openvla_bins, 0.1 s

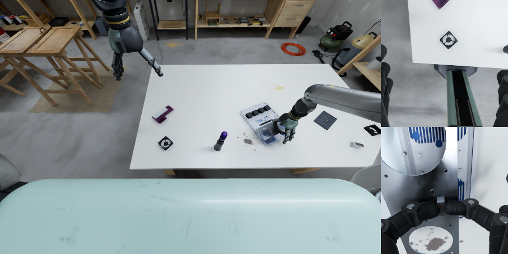R 546 23 795, 2 54 84, 43 76 -49, 2, tips 0 -14 129, 23 78 145, 0 6 130, -23 78 145. L -188 -200 466, 0 50 87, 100 0 0, 126, tips 0 76 145, 23 -74 147, 0 -74 147, -23 -74 147. Base. Head 0 60. Camera 773, 0 -50 -87

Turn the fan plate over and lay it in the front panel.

139 132 129 128 128 128 0 128 128 128 128 128 128 128 128 128 128 128 128 128 128 128 128 128 128 255 128 128 128 128 128 128 128 128 128 128 128 128 128 128 128 128 128
